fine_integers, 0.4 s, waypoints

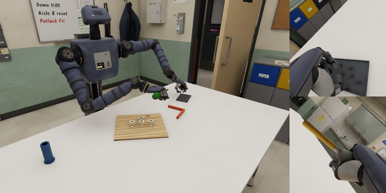R 584 130 163, 58 16 -80, 66 49 57, 0, tips 37 66 101, 20 34 73, 5 33 73, -9 29 69, -21 28 69. L 412 543 49, 18 -3 -98, -54 -84 -8, 3, tips 18 -34 106, 18 -60 108, 7 -44 75, -10 -40 66, -21 -39 59. Camera 1186 -616 624, -66 63 -41, 69 73 0
58412,12952,16291,12500,22969,5985,0,3685,6576,10122,1954,3437,7260,544,3330,7284,-872,2897,6939,-2066,2835,6850,41213,54309,4871,-29773,8781,-2908,295,1776,-3391,10579,1812,-5998,10754,667,-4375,7454,-995,-3984,6595,-2147,-3859,5924

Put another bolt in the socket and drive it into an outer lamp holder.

58353,12933,16409,12503,22993,5931,0,3447,7239,9728,2072,4538,5359,524,4130,5185,-1073,4164,4635,-2364,4035,4450,41689,54014,3391,-29678,9178,-2922,280,1782,-3394,10579,1793,-5893,10742,662,-4389,7416,-997,-3988,6612,-2074,-3878,5873
